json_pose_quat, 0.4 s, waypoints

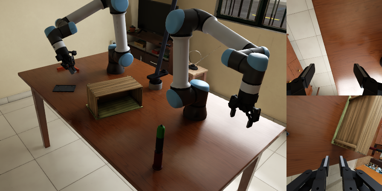R 544 -232 964, -15 60 -79, -20 76 62, 23. L 275 794 1021, -1 -1 -100, -21 -98 1, 84. Camera 1223 1163 1638, -60 -63 -49, -74 67 4
{"right": {"position": [0.544, -0.232, 0.964], "rotation": [0.036, 0.121, -0.938, -0.324], "gripper": 0.023}, "left": {"position": [0.275, 0.794, 1.021], "rotation": [0.003, 0.994, -0.105, -0.003], "gripper": 0.084}}

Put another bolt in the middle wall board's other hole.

{"right": {"position": [0.538, -0.278, 0.960], "rotation": [0.061, -0.103, -0.932, -0.343]}, "left": {"rotation": [0.000, 0.994, -0.105, -0.005]}}
